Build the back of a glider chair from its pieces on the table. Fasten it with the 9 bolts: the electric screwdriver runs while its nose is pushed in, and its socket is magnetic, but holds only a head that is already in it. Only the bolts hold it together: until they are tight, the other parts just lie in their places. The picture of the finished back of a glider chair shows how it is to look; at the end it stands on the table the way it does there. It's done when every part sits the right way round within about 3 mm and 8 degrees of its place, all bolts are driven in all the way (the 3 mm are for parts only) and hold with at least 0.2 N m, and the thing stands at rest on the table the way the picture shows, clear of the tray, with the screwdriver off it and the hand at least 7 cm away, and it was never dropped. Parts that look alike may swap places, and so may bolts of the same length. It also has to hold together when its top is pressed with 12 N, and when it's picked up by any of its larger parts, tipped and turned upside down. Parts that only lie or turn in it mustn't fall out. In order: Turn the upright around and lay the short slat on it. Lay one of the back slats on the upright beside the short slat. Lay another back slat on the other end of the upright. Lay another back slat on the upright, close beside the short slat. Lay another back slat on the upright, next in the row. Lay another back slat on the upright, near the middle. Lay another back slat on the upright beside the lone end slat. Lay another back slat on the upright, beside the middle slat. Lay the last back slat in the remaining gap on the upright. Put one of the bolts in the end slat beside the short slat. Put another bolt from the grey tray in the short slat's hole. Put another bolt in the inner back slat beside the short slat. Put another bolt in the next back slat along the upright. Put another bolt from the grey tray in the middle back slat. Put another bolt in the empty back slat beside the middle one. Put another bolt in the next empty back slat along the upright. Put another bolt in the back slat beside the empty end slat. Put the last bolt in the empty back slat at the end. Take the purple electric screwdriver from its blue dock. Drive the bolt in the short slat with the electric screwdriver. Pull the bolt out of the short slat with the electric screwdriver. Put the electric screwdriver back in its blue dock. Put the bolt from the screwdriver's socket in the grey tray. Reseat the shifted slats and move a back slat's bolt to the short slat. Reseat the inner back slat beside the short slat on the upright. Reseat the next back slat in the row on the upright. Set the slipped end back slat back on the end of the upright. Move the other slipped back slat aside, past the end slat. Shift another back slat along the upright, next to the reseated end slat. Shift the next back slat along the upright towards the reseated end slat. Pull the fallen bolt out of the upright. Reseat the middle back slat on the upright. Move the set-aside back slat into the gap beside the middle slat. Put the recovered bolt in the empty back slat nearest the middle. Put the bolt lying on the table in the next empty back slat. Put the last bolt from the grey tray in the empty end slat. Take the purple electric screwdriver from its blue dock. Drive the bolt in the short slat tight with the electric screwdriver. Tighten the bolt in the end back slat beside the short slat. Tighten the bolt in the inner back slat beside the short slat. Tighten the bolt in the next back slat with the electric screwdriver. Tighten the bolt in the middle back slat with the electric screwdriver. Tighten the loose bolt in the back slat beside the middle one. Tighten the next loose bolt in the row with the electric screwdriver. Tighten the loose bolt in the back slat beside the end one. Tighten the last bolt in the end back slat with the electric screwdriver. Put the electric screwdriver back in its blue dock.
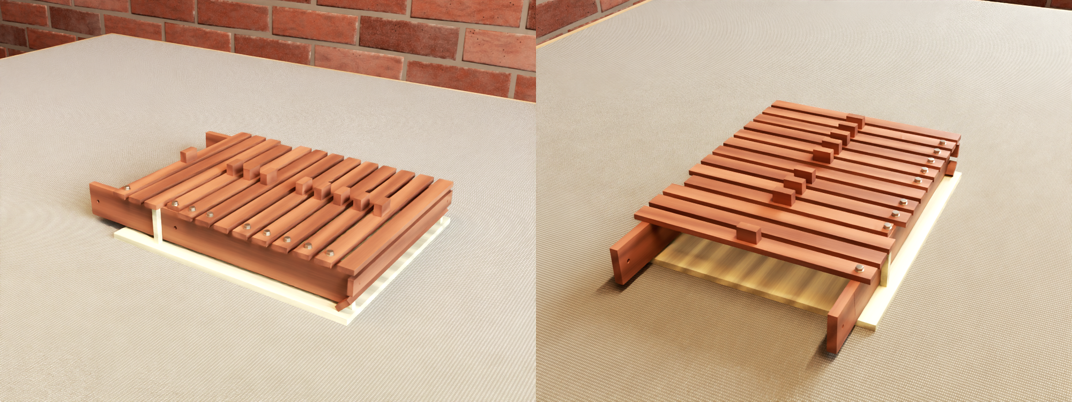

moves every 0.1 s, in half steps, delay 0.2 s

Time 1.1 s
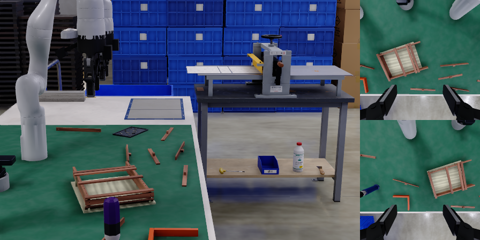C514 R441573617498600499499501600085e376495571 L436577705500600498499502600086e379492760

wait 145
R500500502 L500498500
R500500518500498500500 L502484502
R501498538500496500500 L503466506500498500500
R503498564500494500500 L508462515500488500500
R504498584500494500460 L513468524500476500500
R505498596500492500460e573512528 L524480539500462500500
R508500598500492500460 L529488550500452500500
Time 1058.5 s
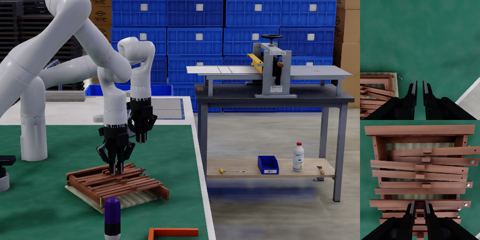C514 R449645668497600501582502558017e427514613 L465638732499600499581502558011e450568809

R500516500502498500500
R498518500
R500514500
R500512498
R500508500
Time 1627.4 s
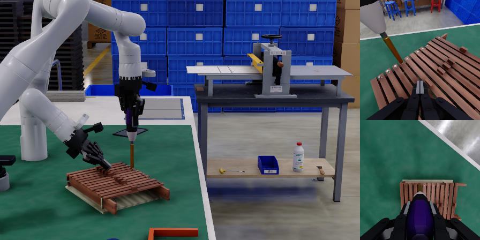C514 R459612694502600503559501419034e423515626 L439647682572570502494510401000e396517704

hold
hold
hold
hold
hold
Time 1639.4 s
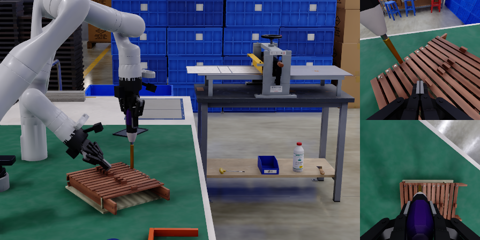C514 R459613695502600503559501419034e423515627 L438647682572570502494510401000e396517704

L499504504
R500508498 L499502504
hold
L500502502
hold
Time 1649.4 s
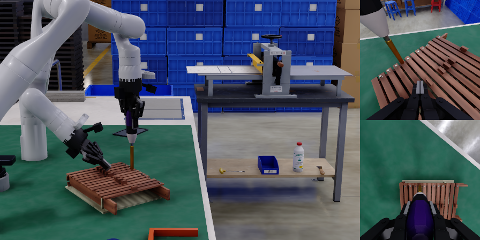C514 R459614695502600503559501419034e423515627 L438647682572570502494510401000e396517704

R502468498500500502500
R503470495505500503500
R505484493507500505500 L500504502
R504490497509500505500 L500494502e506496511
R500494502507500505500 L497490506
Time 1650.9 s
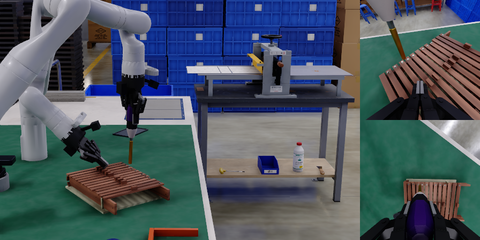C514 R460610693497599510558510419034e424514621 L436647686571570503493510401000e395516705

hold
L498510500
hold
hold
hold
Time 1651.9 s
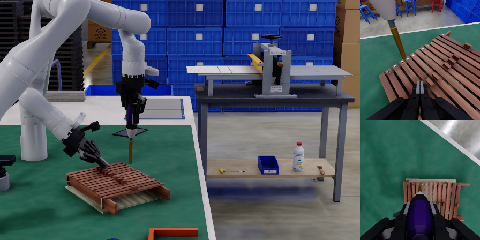C514 R460610693497599510558510419034e424514621 L435647686572570502494510401000e395517704

hold
hold
hold
hold
hold
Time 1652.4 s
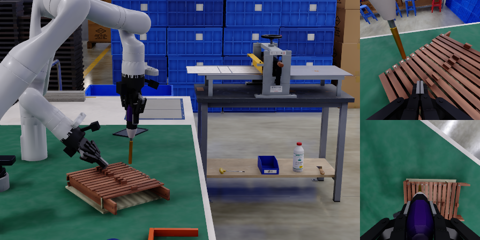C514 R460610693497599510558510419034e424514621 L435647686572569502494510401000e395517704

hold
hold
hold
hold
hold
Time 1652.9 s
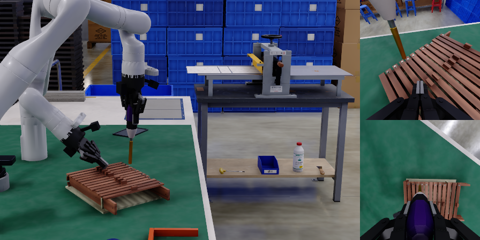C514 R460610693497599510558510419034e424514621 L435647686572569502494510401000e395517704

hold
hold
hold
hold
hold
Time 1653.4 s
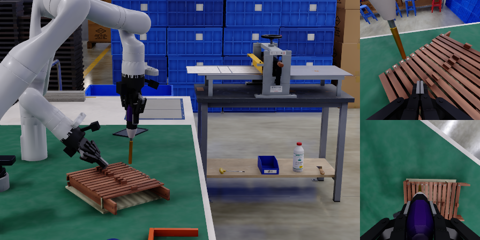C514 R460610693497599510558510419034e424514621 L435647686572569502494510401000e395517704

hold
hold
hold
hold
hold
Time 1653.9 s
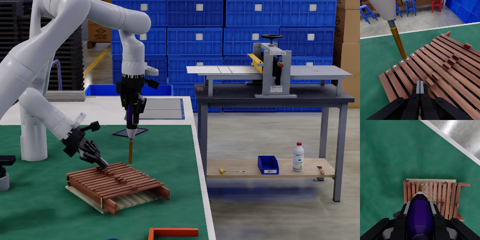C514 R460610693497599510558510419034e424514621 L435647686572569502494510401000e395517704

hold
hold
hold
hold
hold
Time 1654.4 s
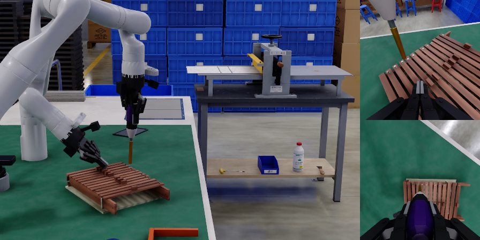C514 R460610693497599510558510419034e424514621 L435647686572569502494510401000e395517704

hold
hold
hold
hold
hold
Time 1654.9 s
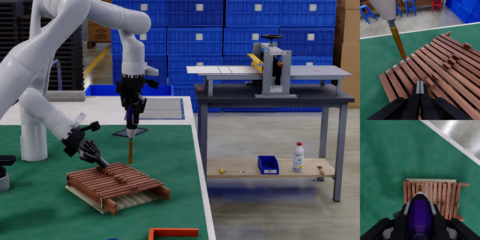C514 R460610693497599510558510419034e424514621 L435647686572569502494510401000e395517704

hold
hold
hold
hold
hold
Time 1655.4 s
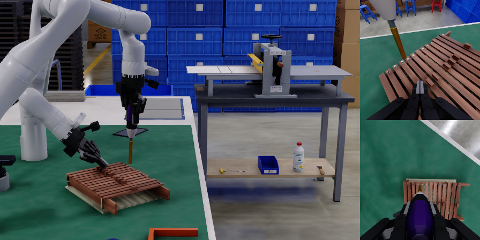C514 R460610693497599510558510419034e424514621 L435647686572569502494510401000e395517704

hold
hold
hold
hold
hold
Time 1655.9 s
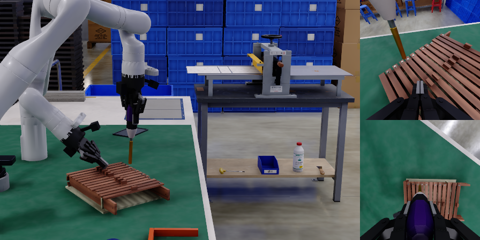C514 R460610693497599510558510419034e424514621 L435647686572569502494510401000e395517704

hold
hold
hold
hold
hold
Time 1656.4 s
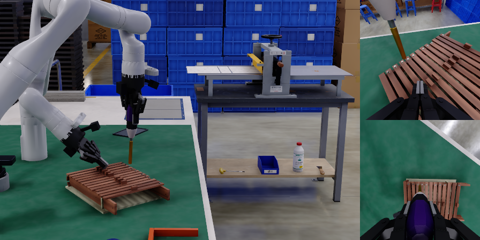C514 R460610693497599510558510419034e424514621 L435647686572569502494510401000e395517704

hold
hold
hold
hold
hold
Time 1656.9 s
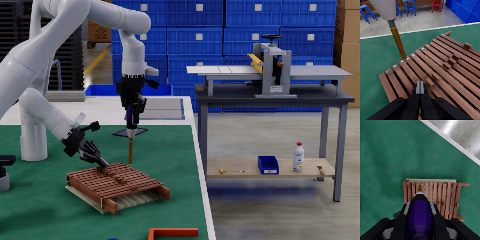C514 R460610693497599510558510419034e424514621 L435647686572569502494510401000e395517704

hold
hold
hold
hold
hold
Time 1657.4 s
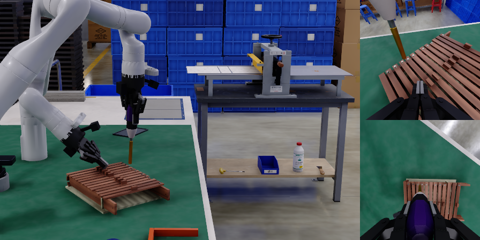C514 R460610693497599510558510419034e424514621 L435647686572569502494510401000e395517704

hold
hold
hold
hold
hold
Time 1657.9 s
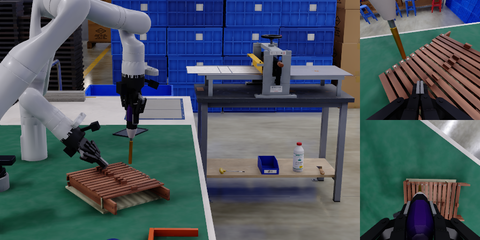C514 R460610693497599510558510419034e424514621 L435647686572569502494510401000e395517704

hold
hold
hold
R500498502
R499500506
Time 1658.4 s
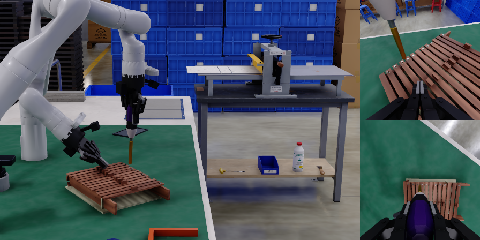C514 R460610693497599510558510419034e424514621 L435647686572569502494510401000e395517704

R495502511
R495504511
R495504509
R497504506
R499502504
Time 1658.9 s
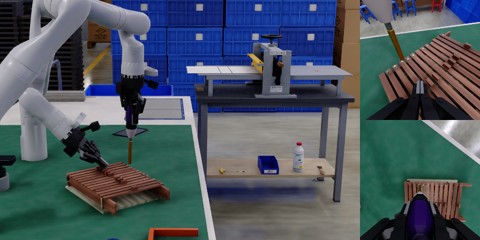C514 R459610695497599510558510419034e424515623 L435647686572569502494510401000e395517704

R500502502
R502502500
R500502500
R502502500
R500502500
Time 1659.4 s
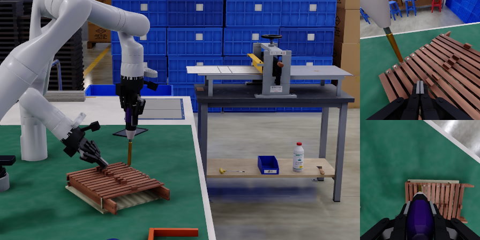C514 R459612696497599510558510419034e425515624 L435647686572569502494510401000e395517704

R500502500
R500500502
R501500504
hold
R498500502
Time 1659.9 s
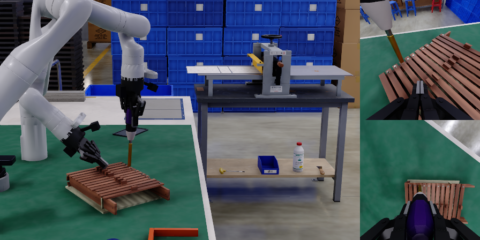C514 R459613696496599509558510419034e425516624 L435647686572569502494510401000e395517704

R500500500
R500500502
hold
hold
hold
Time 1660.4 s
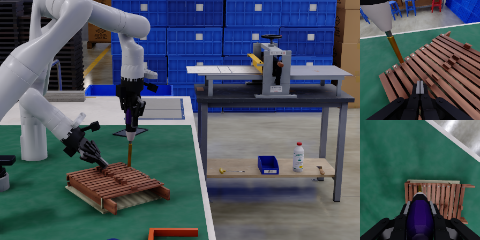C514 R459613696496600509558510419034e425516624 L435647686572569502494510401000e395517704

hold
hold
hold
hold
hold
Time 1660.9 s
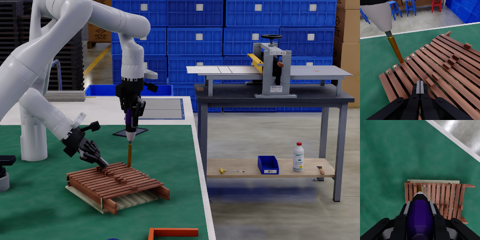C514 R459613696496600509558509419034e425516624 L435647686572569502494510401000e395517704

hold
hold
hold
hold
hold
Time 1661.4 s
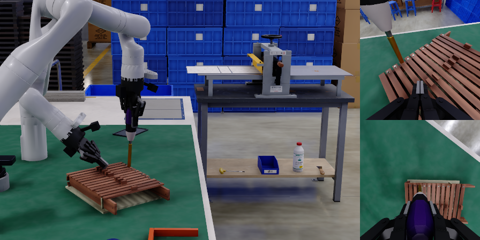C514 R459613696496600509558509419034e425516624 L435647686572569502494510401000e395517704

hold
hold
hold
hold
hold
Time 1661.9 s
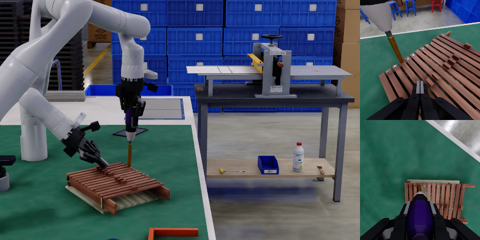C514 R459613696496600509558509419034e425516624 L435647686572569502494510401000e395517704

hold
hold
hold
hold
hold
